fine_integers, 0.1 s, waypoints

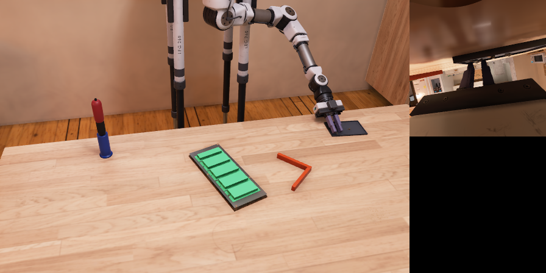R 636 400 19, 88 4 -47, -4 100 0, 17. Base. Camera 1745 -377 894, -79 17 -59, 20 98 0
63644,40011,1924,-385,20636,291,1710,0,0,0

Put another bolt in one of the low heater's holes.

63687,40032,1647,-360,20656,297,1110,-18,-33,1
